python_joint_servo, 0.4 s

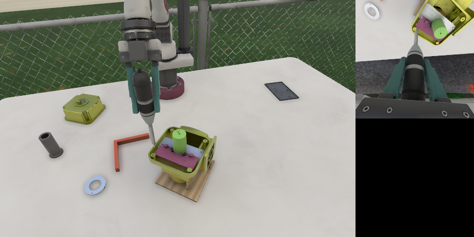R joints 14 22 83 -14 58 -18, 507 -124 294, 42 -8 -91, 22 98 2, 36. Camera 866 -125 561, -74 15 -65, 22 97 -4
arm.servo_j([0.250, 0.385, 1.447, -0.246, 1.017, -0.320])
arm.gripper.move(0.036)

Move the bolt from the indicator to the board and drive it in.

arm.servo_j([0.246, 0.387, 1.460, -0.242, 0.999, -0.311])
arm.gripper.move(0.000)
